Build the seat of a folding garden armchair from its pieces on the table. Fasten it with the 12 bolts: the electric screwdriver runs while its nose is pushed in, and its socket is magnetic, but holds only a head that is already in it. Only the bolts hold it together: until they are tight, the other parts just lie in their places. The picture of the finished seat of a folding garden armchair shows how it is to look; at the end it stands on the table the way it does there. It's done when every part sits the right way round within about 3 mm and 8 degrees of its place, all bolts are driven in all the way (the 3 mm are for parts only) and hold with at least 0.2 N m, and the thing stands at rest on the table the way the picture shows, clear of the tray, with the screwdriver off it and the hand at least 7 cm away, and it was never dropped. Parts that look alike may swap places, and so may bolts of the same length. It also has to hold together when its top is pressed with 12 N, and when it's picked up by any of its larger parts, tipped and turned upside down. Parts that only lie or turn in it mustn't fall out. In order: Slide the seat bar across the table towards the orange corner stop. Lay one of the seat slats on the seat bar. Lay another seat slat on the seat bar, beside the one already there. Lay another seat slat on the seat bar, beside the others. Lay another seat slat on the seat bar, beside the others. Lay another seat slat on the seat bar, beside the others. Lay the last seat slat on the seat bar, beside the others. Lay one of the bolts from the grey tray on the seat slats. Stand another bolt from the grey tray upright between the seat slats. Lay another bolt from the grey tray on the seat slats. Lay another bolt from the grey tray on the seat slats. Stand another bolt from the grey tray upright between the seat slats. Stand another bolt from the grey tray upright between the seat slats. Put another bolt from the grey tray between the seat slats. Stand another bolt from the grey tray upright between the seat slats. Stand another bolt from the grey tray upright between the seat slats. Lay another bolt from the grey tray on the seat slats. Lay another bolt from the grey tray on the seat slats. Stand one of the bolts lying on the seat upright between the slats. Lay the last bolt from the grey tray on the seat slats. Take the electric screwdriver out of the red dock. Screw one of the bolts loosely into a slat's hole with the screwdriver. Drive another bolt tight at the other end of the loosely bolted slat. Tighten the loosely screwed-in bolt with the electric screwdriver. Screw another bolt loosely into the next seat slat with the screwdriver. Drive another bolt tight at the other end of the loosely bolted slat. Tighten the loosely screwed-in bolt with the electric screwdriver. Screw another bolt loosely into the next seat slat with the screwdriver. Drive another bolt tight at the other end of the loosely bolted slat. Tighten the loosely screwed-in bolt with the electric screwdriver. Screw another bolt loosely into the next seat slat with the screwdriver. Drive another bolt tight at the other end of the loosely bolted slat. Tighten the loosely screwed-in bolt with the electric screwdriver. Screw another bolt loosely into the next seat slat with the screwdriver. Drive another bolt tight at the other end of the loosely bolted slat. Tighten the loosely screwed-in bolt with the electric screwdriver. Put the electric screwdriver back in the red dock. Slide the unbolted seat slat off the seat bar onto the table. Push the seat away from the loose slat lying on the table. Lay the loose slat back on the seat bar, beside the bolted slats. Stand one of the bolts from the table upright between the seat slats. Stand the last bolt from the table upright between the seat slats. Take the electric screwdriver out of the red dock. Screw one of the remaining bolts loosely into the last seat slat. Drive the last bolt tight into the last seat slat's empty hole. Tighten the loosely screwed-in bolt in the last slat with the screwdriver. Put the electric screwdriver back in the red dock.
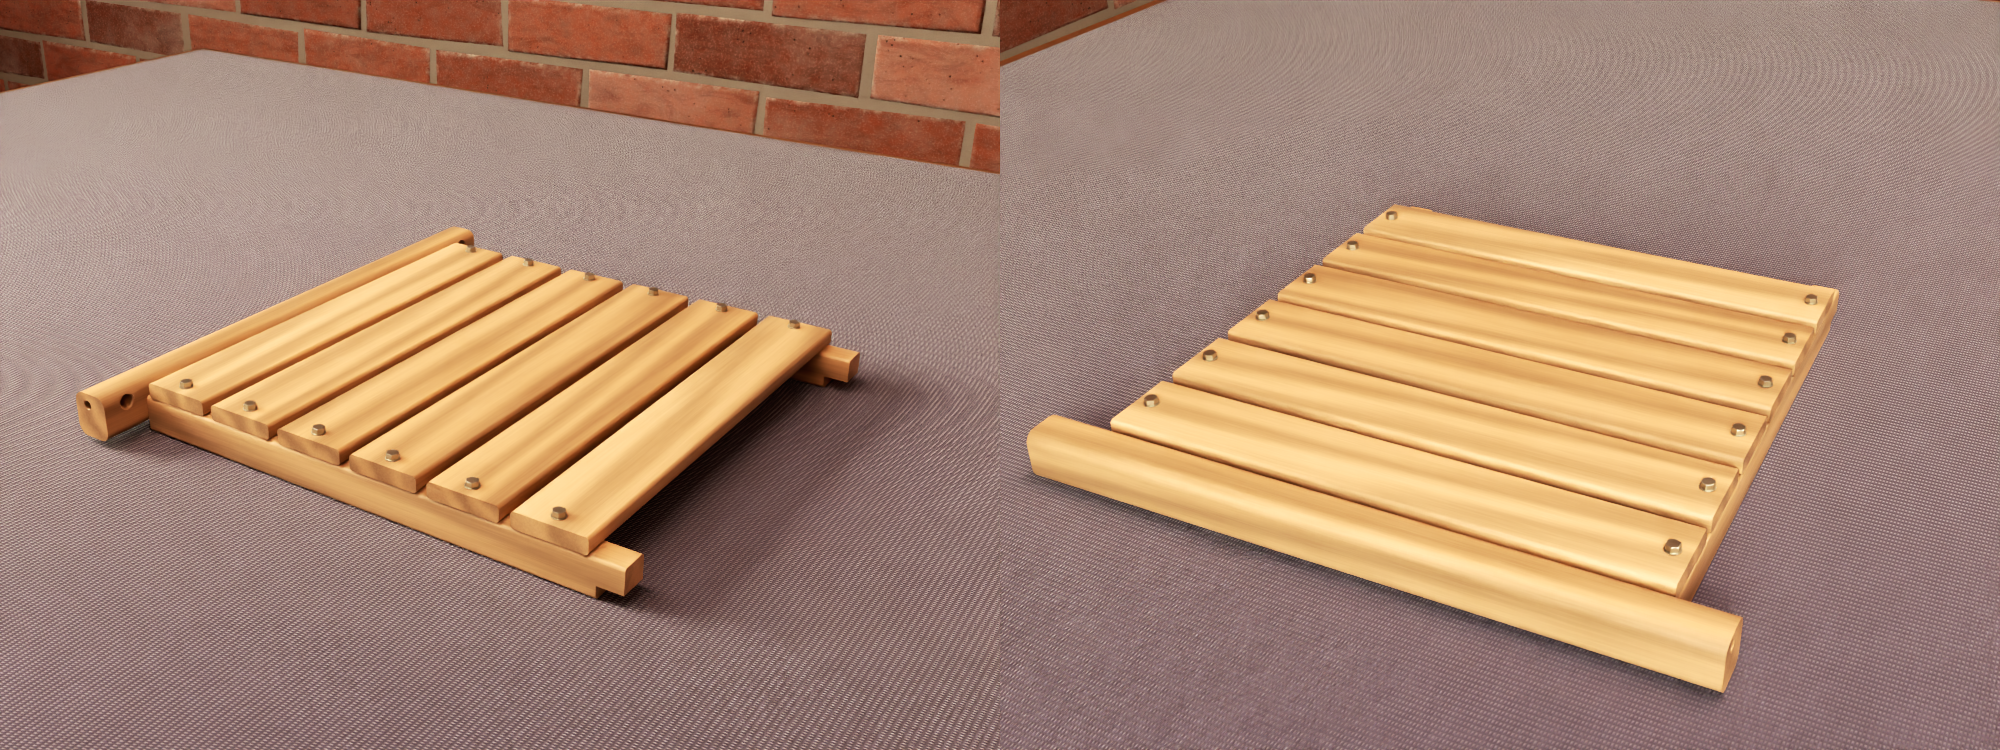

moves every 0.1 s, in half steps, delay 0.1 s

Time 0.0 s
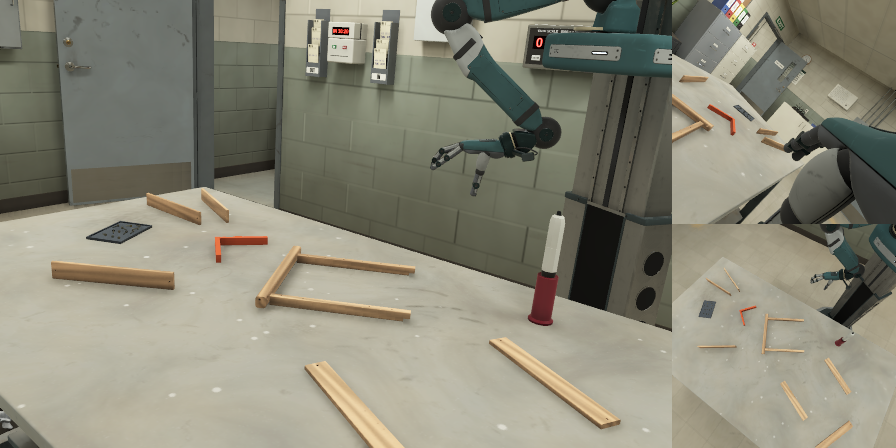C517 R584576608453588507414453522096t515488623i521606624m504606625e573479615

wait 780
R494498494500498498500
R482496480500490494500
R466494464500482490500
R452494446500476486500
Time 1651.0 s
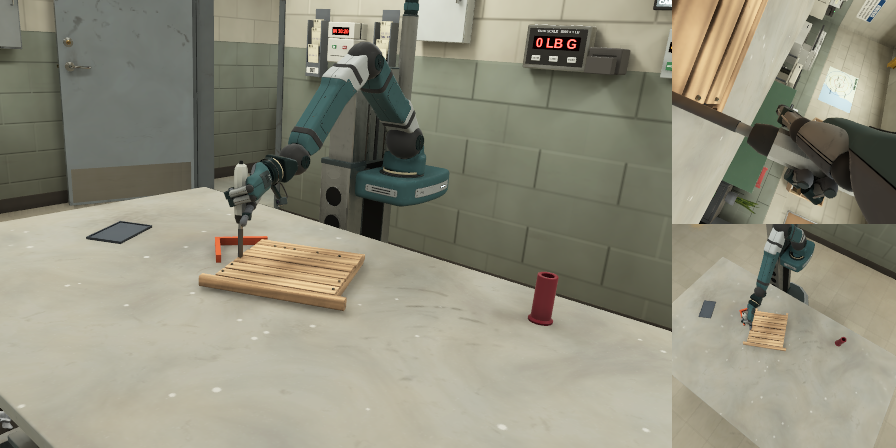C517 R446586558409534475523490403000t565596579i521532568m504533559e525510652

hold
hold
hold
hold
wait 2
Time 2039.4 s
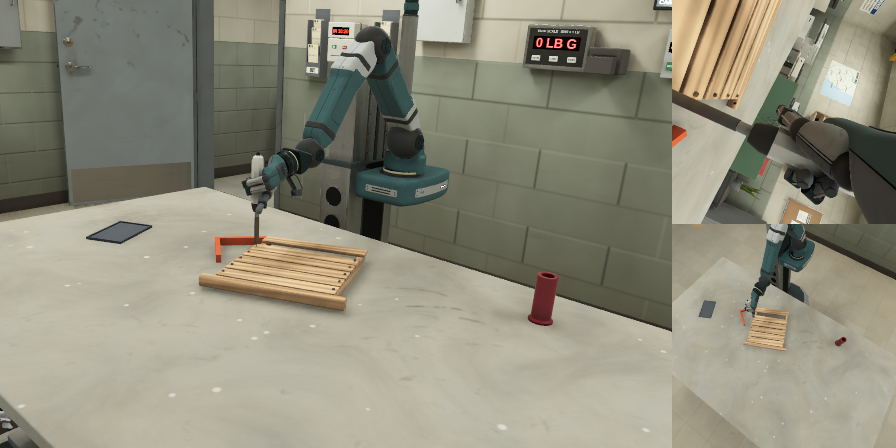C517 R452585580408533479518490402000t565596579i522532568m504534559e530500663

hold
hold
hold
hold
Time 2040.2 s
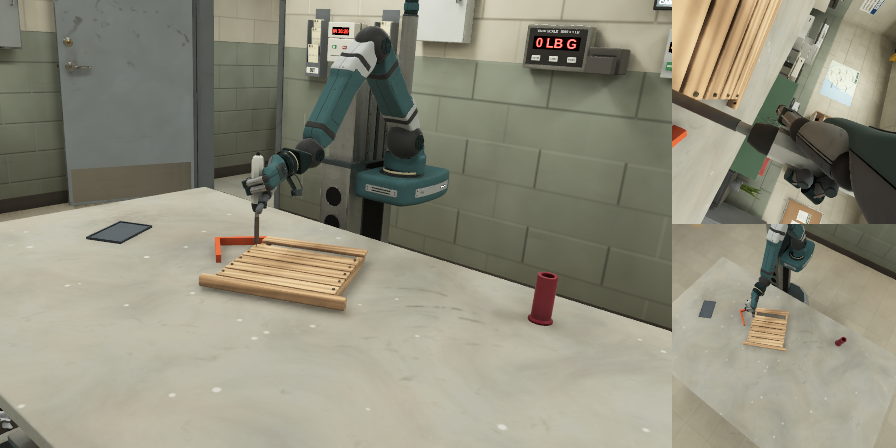C517 R452585580408533479518490402000t565596579i522532568m504534559e530500663

hold
hold
hold
hold
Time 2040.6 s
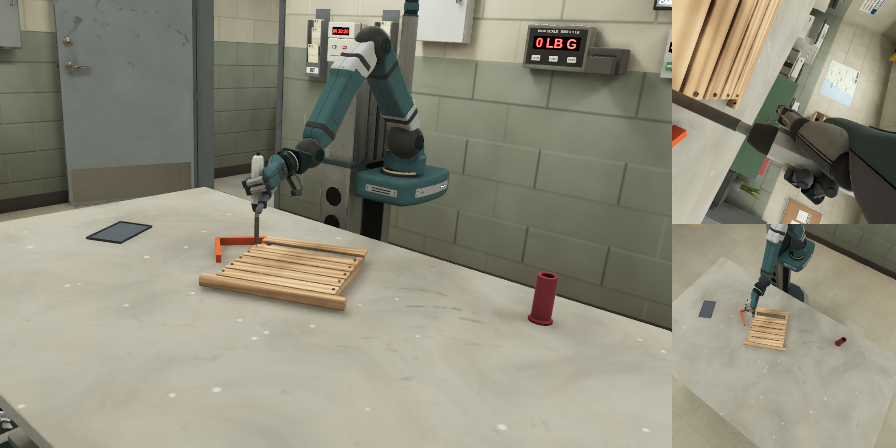C517 R452585580408533479518490402000t565596579i522532568m504534559e530500663

hold
hold
hold
hold
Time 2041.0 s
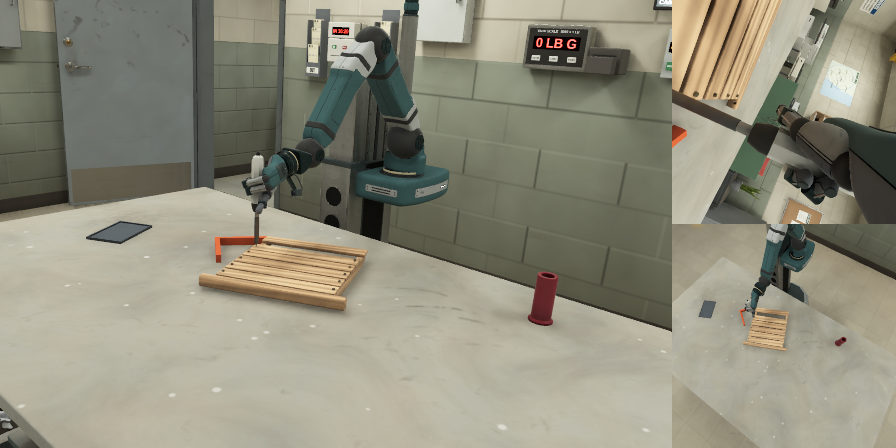C517 R452585580408533479518490402000t565596579i522532568m504534559e530500663

hold
hold
hold
hold
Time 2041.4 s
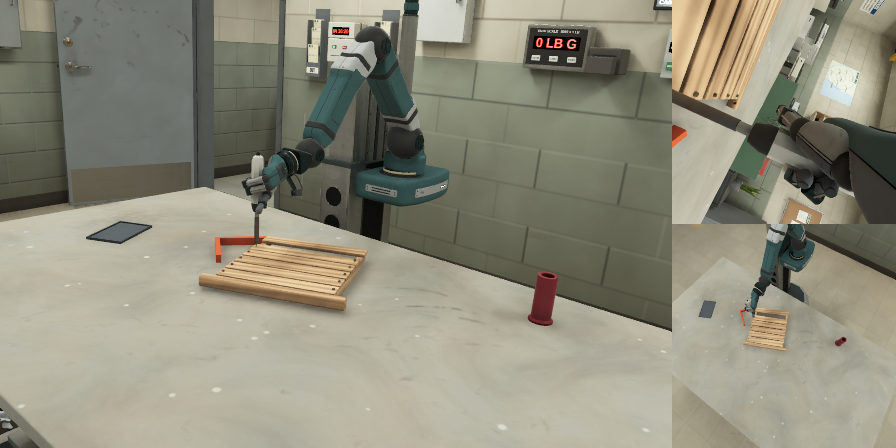C517 R452585580408533479518490402000t565596579i522532568m504534559e530500663

hold
hold
hold
hold
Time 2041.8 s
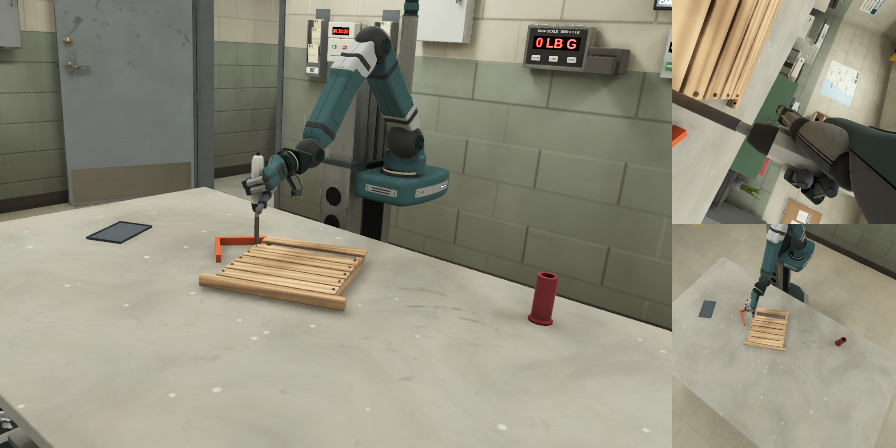C517 R452585580408533479518490402000t565596579i522532568m504534559e530500663

hold
hold
hold
hold
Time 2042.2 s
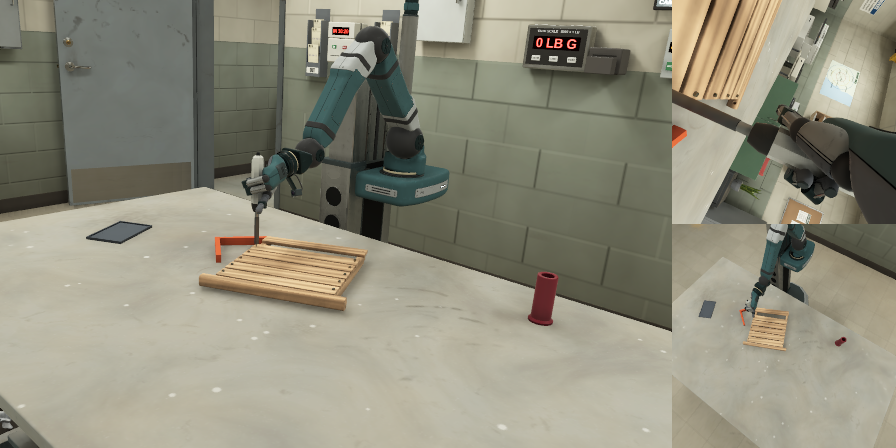C517 R452585580408533479518490402000t565596579i522532568m504534559e530500663

hold
hold
hold
hold
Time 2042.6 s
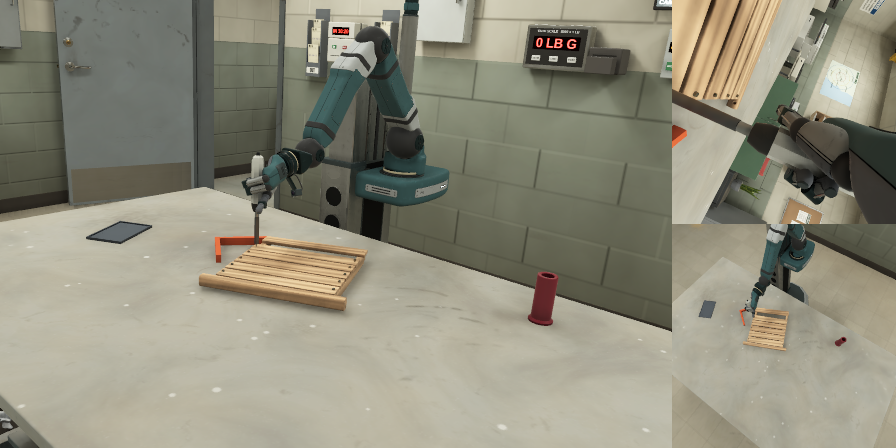C517 R452585580408533479518490402000t565596579i522532568m504534559e530500663

hold
hold
hold
hold
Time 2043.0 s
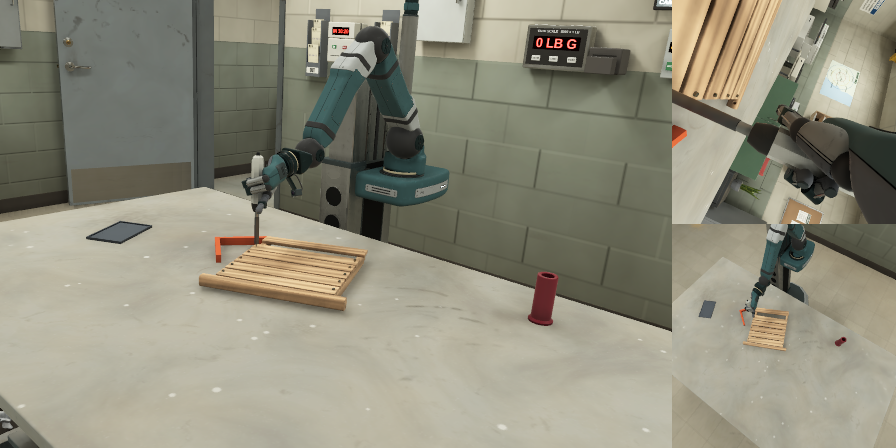C517 R452585580408533479518490402000t565596579i522532568m504534559e530500663

hold
hold
hold
hold
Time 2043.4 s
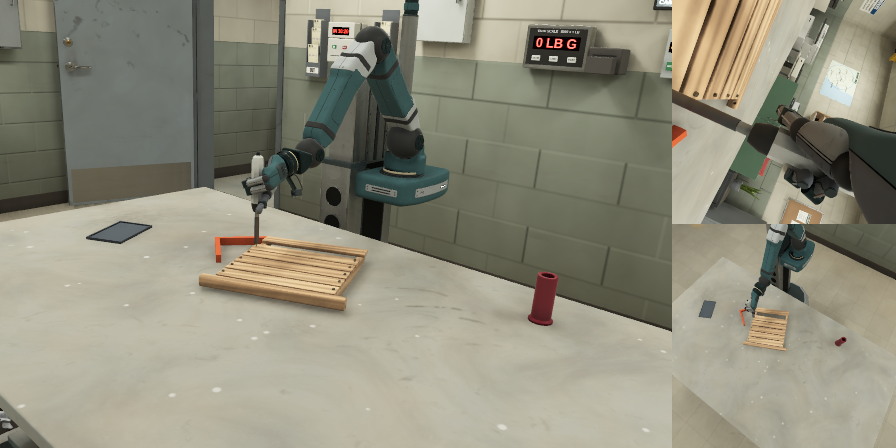C517 R452585580408533479518490402000t565596579i522532568m504534559e530500663

hold
hold
hold
hold
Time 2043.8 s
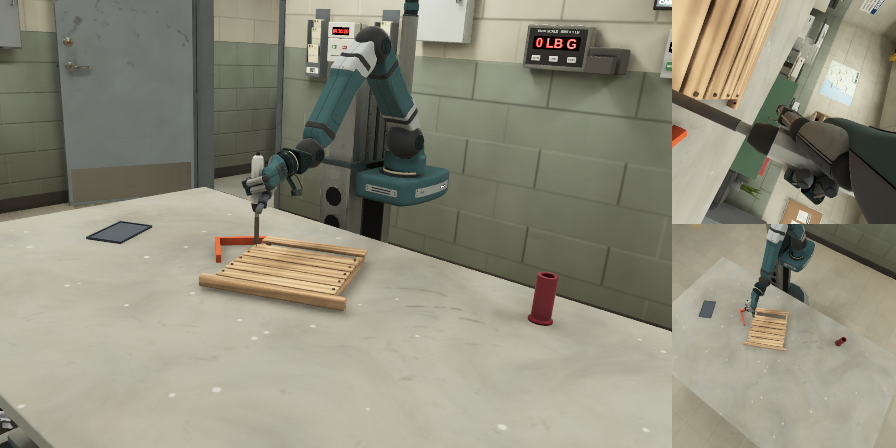C517 R452585580408533479518490402000t565596579i522532568m504534559e530500663

hold
hold
hold
hold
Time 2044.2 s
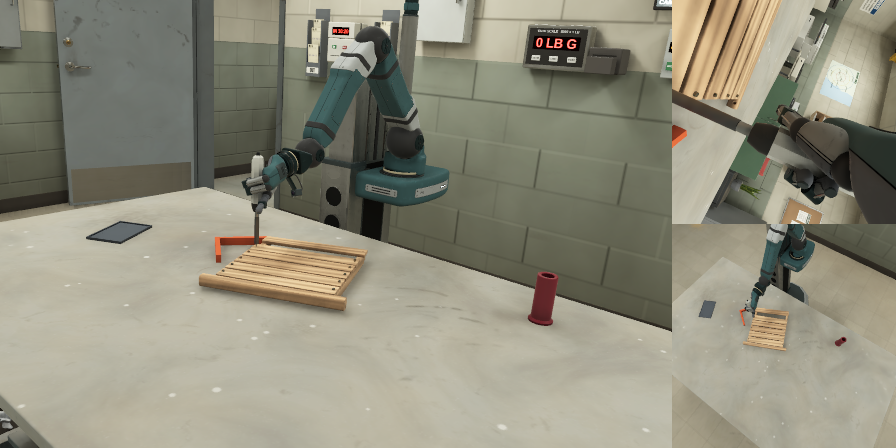C517 R452585580408533479518490402000t565596579i522532568m504534559e530500663

hold
hold
hold
hold
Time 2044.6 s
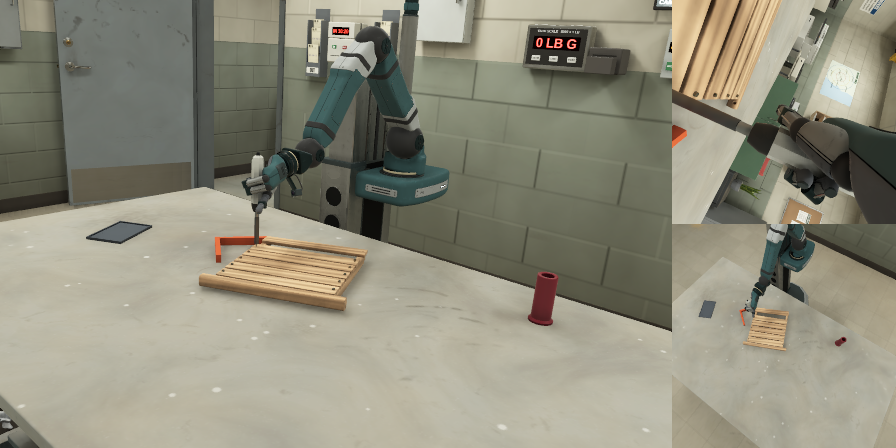C517 R452585580408533479518490402000t565596579i522532568m504534559e530500663

hold
hold
hold
hold
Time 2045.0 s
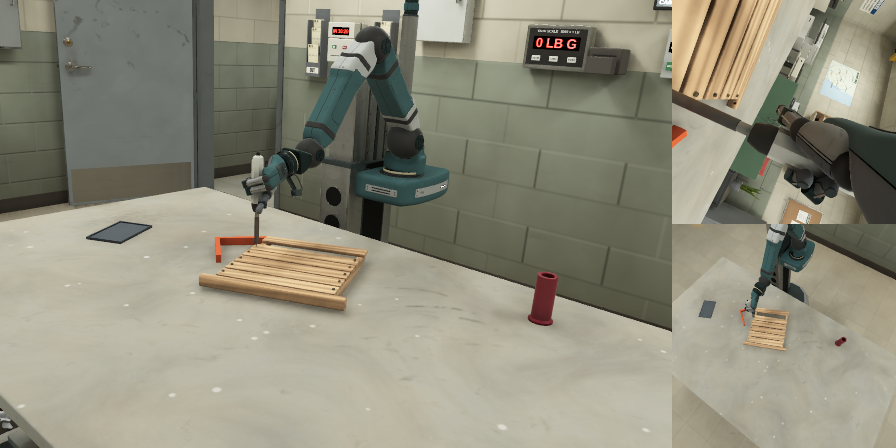C517 R452585580408533479518490402000t565596579i522532568m504534559e530500663

R500498500
hold
hold
R502498502
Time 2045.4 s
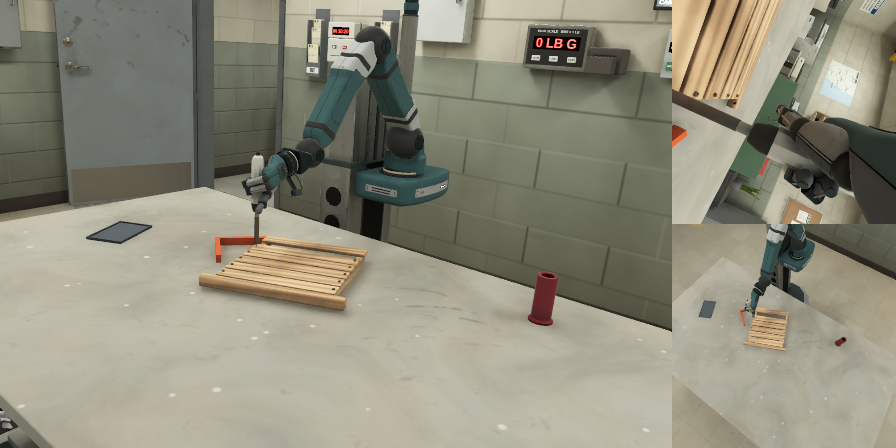C517 R452585580408533479518490402000t565596579i522532568m504534559e530500663

R502500502
R500500500
hold
R500502500
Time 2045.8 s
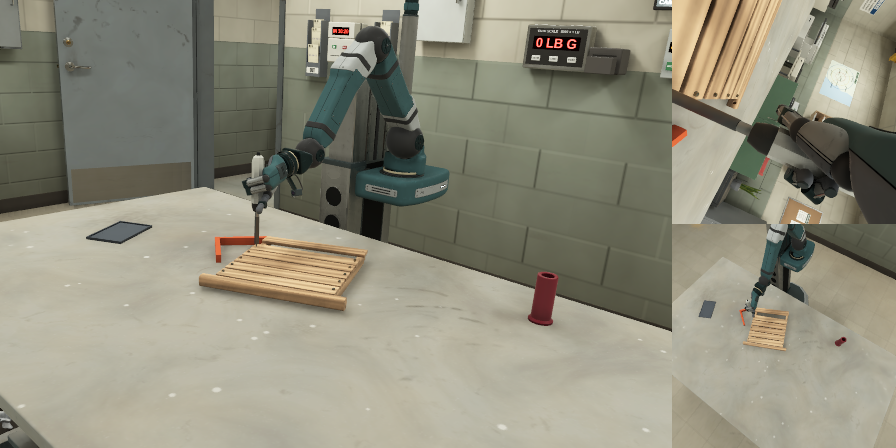C517 R452585580408533479518490402000t565596579i522532568m504534559e530500663

hold
hold
hold
hold
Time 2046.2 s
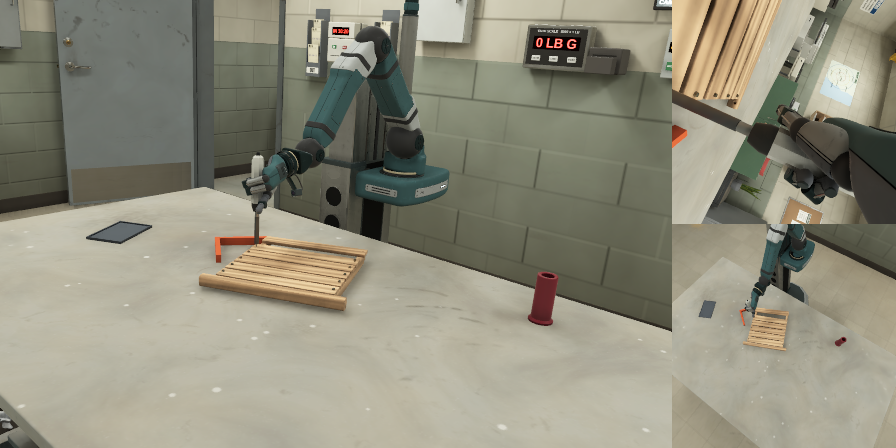C517 R452585580408533479518490402000t565596579i522532568m504534559e530500663

hold
hold
hold
hold
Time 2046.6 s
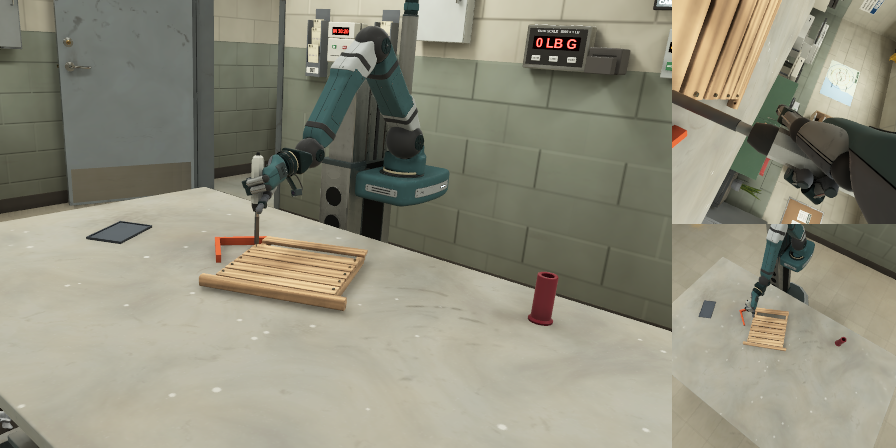C517 R452585580408533480518490402000t565596579i522532568m504534559e530500663

hold
hold
hold
hold
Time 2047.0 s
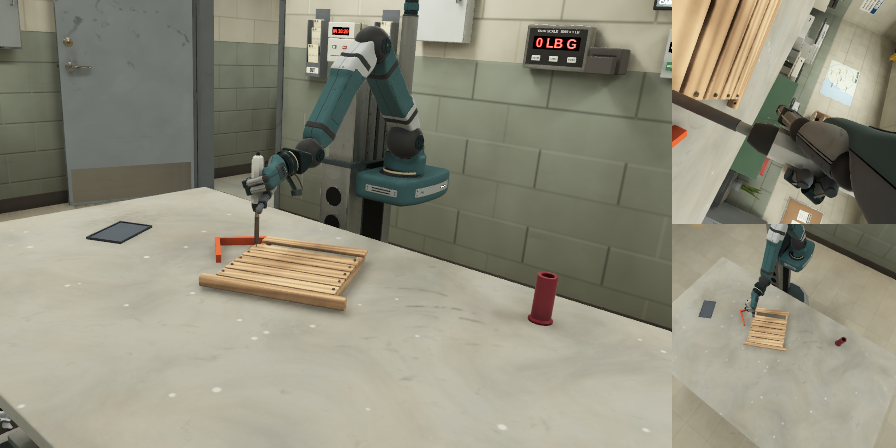C517 R452585580408533480518490402000t565596579i522532568m504534559e530500663

hold
hold
hold
hold
